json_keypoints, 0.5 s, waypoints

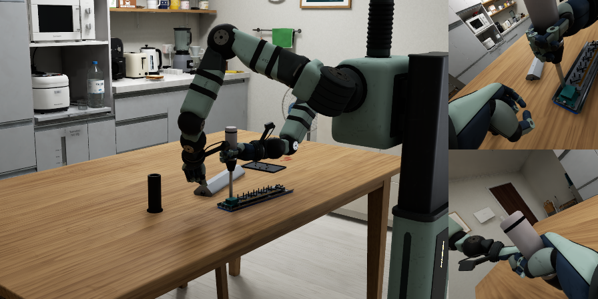R 423 187 933, -33 94 -2, 94 33 2, 0, tips 13 41 100, 18 43 103, 4 30 98, -10 38 100. L 455 254 842, -13 -28 -95, -90 43 0, 2, tips 14 -29 90, 15 -50 92, 6 -36 62, -9 -34 55. Base. Camera -628 1447 1326, 63 -75 -23, -76 -64 1
{"right": {"points": [463.0, 74.0, 935.3, 413.4, 183.7, 932.5, 432.3, 190.4, 932.9], "thumb": [12.7, 41.3, 99.7], "index": [17.9, 42.6, 102.7], "middle": [4.2, 30.0, 97.5], "ring": [-9.6, 38.2, 100.0]}, "left": {"points": [471.5, 288.0, 956.4, 445.7, 259.0, 842.4, 465.2, 249.8, 842.3], "thumb": [14.3, -29.0, 90.2], "index": [15.2, -50.2, 91.9], "middle": [5.7, -36.1, 62.3], "ring": [-8.6, -33.9, 55.1]}, "base": [0.0, 0.0, 0.000]}

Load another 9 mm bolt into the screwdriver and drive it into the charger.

{"right": {"points": [463.2, 73.4, 930.9, 413.7, 183.2, 928.4, 432.5, 189.8, 928.8], "thumb": [22.0, 63.8, 86.5], "index": [15.9, 20.1, 87.0], "middle": [4.2, 28.0, 96.2], "ring": [-10.2, 36.9, 99.7]}, "left": {"points": [471.9, 288.3, 956.1, 446.1, 259.3, 842.1, 465.6, 250.1, 842.0], "thumb": [14.4, -29.3, 90.2], "index": [15.2, -49.8, 91.8], "middle": [5.6, -36.2, 61.8], "ring": [-8.6, -33.8, 54.9]}, "base": [0.0, 0.2, 0.000]}
